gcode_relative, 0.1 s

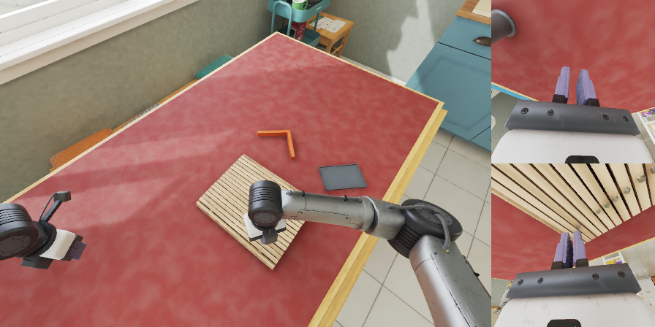R 376 -52 78, -16 -6 -99, 28 -96 1, 6. L 330 420 129, 0 0 -100, -15 -99 0, 16. Base. Head 0 58. Camera 229 0 679, 54 0 -84, 0 -100 0

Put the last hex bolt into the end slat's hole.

T1 G91 G1 X-2.1 Y3.3 Z-6.0 A-0.6 B0.9 C3.2 S0.2
